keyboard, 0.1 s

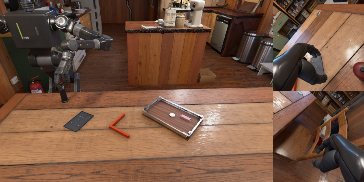R -1061 485 752, 0 100 -1, 5 -1 -100, 10, tips 15 29 124, 15 65 125, 6 43 74, -10 40 66, -21 39 60. L -422 472 810, 1 100 0, 25 0 97, 62, tips 15 -11 125, 23 -88 126, 6 -88 125, -10 -40 65, -21 -39 59. Base. Camera 658, 0 54 84, 100 0 0

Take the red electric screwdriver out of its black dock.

R> x1 L> a7 r5 w5 e4 x44 thumb 0 -3 -1 index 0 4 0 middle 0 4 0 ring 0 0 -1
